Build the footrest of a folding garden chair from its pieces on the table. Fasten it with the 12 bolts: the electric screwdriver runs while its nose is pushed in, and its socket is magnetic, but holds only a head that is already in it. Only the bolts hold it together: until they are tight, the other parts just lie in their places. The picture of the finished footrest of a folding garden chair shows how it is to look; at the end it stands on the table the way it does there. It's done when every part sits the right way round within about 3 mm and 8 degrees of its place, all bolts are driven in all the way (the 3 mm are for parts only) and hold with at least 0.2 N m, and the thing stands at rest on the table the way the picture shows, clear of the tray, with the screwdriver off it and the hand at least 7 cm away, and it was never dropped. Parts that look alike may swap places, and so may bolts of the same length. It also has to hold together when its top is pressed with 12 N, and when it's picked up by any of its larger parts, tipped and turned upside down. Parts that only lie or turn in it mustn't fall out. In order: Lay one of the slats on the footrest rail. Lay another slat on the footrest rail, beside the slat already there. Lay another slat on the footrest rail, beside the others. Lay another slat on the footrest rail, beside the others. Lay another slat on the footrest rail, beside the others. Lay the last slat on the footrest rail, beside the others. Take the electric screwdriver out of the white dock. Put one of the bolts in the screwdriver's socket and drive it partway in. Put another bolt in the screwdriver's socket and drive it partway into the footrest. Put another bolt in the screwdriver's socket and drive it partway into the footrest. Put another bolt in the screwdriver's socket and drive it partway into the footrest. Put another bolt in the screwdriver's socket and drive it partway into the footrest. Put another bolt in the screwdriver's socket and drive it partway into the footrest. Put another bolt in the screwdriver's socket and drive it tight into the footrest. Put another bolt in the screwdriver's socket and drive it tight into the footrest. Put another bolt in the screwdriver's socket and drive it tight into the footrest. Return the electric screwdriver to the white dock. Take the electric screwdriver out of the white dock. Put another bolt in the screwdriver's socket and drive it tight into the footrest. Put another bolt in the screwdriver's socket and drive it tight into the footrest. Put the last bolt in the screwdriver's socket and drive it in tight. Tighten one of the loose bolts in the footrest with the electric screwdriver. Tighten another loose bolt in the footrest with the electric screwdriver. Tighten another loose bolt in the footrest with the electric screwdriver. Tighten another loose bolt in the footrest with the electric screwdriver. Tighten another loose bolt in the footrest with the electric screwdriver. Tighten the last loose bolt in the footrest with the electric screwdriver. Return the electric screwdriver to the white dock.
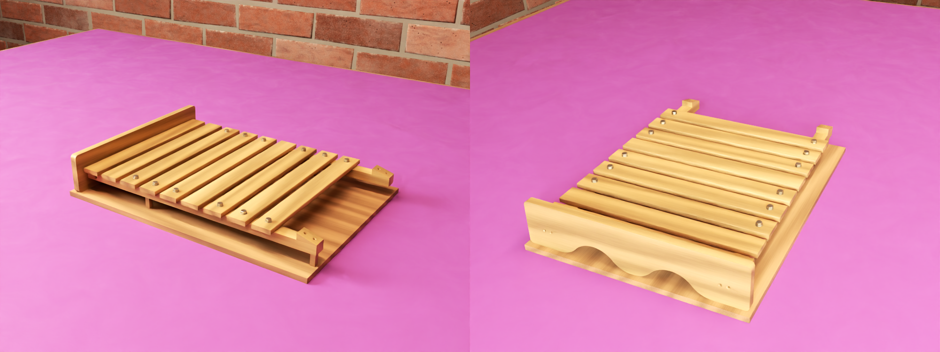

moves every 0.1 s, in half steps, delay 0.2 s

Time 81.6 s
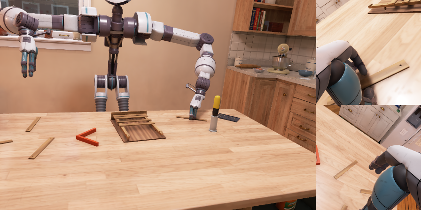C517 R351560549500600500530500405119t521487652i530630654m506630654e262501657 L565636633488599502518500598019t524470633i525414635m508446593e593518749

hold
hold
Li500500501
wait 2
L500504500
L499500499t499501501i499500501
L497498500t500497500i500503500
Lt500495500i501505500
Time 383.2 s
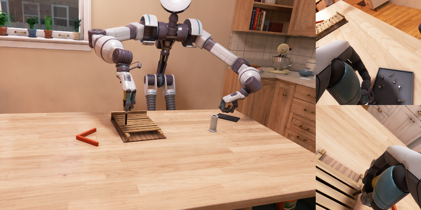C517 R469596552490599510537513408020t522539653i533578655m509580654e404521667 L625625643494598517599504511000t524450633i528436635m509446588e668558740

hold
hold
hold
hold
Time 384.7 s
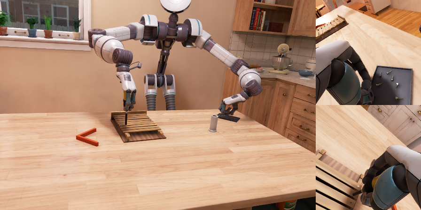C517 R469596552490599510537513408020t522539653i533578655m509580654e404521667 L624628643493598517599505511000t524450633i528436635m509446588e668560741

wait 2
R498498504
R492498509499496501500
R488498516497494500500i499490497
R485498519497494500500
R485498519500494500500
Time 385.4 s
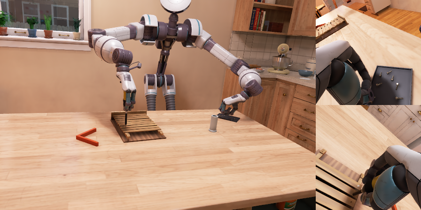C517 R468596553490599509538512408020t522539653i533578655m509580654e402521668 L624628643493598517599505511000t524450633i528436635m509446588e668560741

R488500513500494500500
R494500508500494500500i498491497
R496502504500492500500
R499502501e500494500
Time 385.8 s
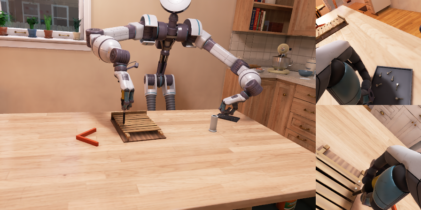C517 R465596557490599508542511410020t522539653i534578655m509580654e398521671 L624628643493598516599505511000t524450633i528436635m509446588e668560741

R499504501501494499500
R500504500500494500500
R499504501500492500500
R501502501500494500500
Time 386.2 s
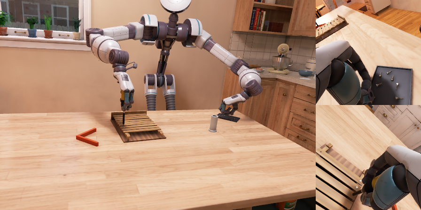C517 R465597557490599508546512412020t522539653i534578654m509580654e399520671 L624628643493598516599505511000t524450633i528436635m509446588e667559741

R501500499500494500500
R500500497500494500500
R500500494500494500500t501523493
R500500494500494500500
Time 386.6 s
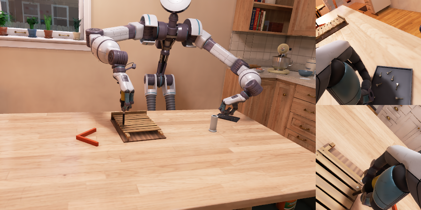C517 R465598557489599507550512414020t522539653i534578654m509580654e399521671 L624628643493598516599505511000t524450633i528436635m509446588e667559741

R503500497500492500500
R501502501500492500500
R498502504500494500500
R497500505500494500500
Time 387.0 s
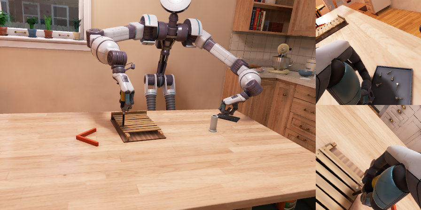C517 R465599556489599507554512417020t522539653i534578654m509580654e400522670 L624628643493598517599505511000t524450633i528436635m509446588e667559741

R497500505500494500500
R497500505500494500500
hold
Ri498490497
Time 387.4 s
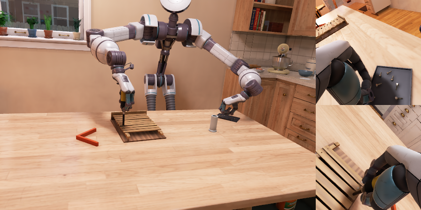C517 R465599557488599506558511419020t522539653i534578654m509580654e399522671 L624628643493598516599505511000t524450633i528436635m509446588e667559741

hold
hold
hold
hold
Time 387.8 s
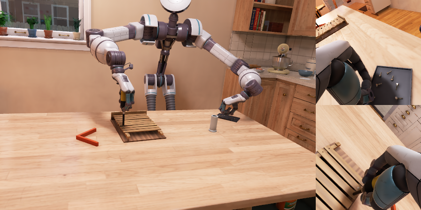C517 R464599557489599505559511420020t522539653i534578654m509581654e399522671 L624628643493598517599505511000t524450633i528436635m509446588e667559741

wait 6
R501500499
R503500495
R503500492
R503500492
hold
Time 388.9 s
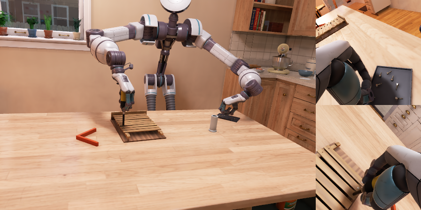C517 R465599557488599506559511420020t522539653i534578654m509580654e399522671 L624628643493598516599505511000t524450633i528436635m509446588e667559741

R501500501
R498500504
R498498504
R498498504
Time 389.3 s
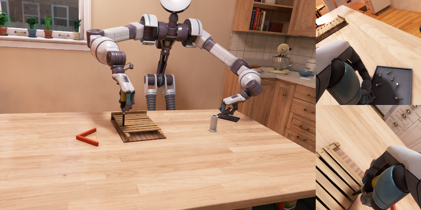C517 R465599556488599506559512420020t522539653i534578654m509580654e400522670 L624628643493598516599505511000t524450633i528436635m509446588e667559741

hold
hold
hold
hold
hold
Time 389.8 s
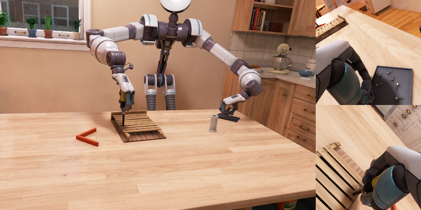C517 R465599557488599506559512420020t522539653i534578654m509580654e399522671 L624628643493598517599505511000t524450633i528436635m509446588e667559741

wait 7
R500500500
R501500499
R501500499
R501500499
R500502500
hold
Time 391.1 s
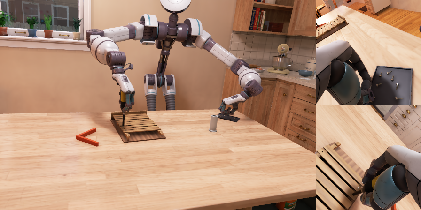C517 R465599556488599506559512420020t522539653i534578654m509580654e400522670 L624628643493598517599505511000t524450633i528436635m509446588e667559741

R500500503
hold
R500500506
R500500506
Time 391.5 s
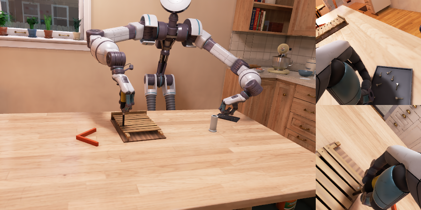C517 R465600557488599506559512420020t522539653i534578654m509580654e399522671 L624628643493598516599505511000t524450633i528436635m509446588e667559741

R500500503
R502500496
hold
R503500495t501523492
